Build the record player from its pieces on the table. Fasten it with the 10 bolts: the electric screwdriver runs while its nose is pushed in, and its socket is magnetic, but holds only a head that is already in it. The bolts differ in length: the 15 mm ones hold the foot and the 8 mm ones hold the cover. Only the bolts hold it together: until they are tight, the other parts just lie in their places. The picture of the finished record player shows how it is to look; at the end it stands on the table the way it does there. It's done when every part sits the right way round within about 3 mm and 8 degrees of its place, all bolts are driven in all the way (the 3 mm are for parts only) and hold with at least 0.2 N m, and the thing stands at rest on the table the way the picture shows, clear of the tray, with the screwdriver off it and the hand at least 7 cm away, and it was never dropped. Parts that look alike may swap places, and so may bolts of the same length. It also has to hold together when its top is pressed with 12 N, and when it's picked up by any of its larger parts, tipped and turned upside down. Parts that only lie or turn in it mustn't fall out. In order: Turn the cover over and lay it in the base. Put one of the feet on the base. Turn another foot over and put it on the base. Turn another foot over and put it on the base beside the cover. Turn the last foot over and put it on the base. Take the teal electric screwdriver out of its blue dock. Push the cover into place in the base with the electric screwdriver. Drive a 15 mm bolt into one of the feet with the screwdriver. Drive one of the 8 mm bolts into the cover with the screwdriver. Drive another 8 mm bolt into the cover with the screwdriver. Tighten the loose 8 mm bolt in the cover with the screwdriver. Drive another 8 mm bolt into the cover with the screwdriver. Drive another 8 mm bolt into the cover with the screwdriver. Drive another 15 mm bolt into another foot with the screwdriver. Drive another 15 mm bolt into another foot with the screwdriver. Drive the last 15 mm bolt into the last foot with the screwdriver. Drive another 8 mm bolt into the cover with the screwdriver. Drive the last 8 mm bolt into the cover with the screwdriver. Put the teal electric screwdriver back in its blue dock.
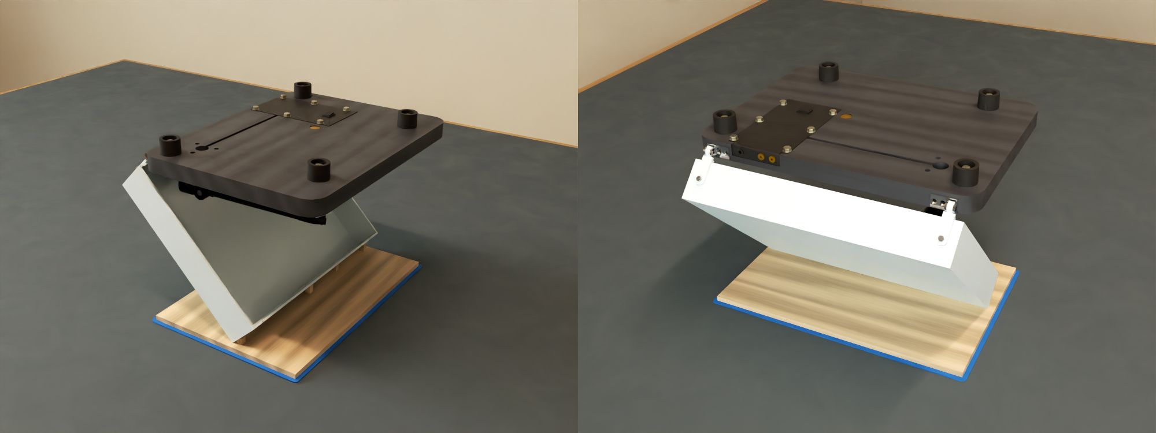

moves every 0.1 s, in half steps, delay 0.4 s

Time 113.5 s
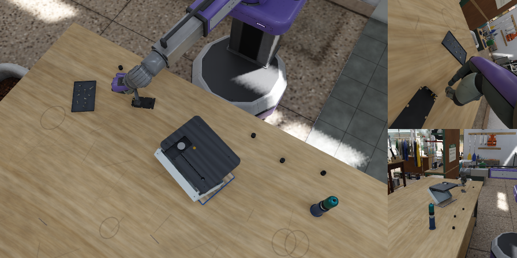C567 R422813426509595529401505513000t516541619i517555621m506536585r491531576l482532568e463761432

R508504483537498492500
R507506486535500493500
R507510488530500494500
R506514490524500496500
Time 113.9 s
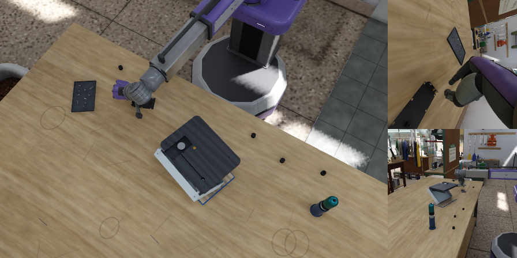C567 R424812423513584552401507513000t515534622i516561622m506537586r491531578l481532570e461764418

R505518495518498497500
R503518497512498497500
R502516500506500499500
R500512500
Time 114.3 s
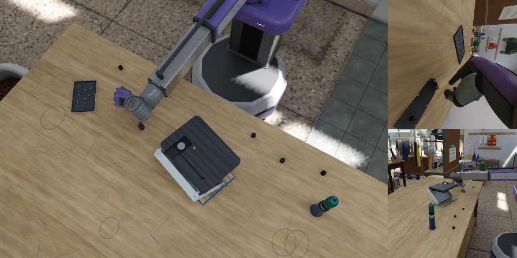C567 R426814421516570570401508514000t515534622i516561622m506537586r491531578l481532570e460770406

R500508502
hold
hold
hold
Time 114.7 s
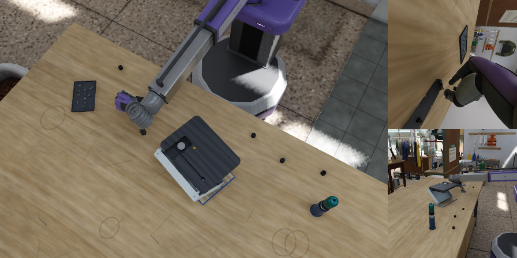C567 R426817420516564575401508514000t515534622i516561622m506537586r491531578l481532570e460776402

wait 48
R500500502
R500506500
R500512500
R502512501
R500510502
